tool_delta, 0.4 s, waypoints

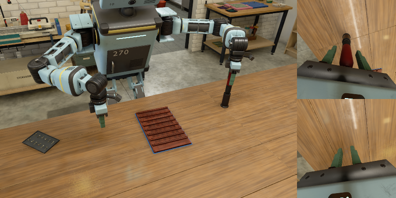R -207 723 851, 0 100 1, 33 0 -94, 25. L 459 666 1156, 0 100 0, -15 0 -99, 60. Base. Camera 1604, 1 57 82, 100 -1 0

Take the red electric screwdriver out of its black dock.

R500500500 L500500500500500500440 B500500500
